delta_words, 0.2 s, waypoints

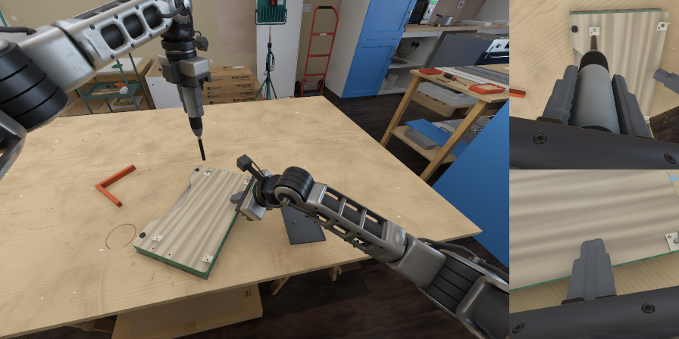R -52 413 340, -60 68 42, 39 -21 90, 0. L -157 222 477, 0 100 0, 83 0 -56, 32. Base. Head 4 42. Camera 487, 0 67 74, 100 0 0

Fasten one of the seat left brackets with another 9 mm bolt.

R right 24 down 1 near 1 tipaway 8 ccw 12 tipright 11 L up 1 tipaway 0 close 32 B500500500 E499500
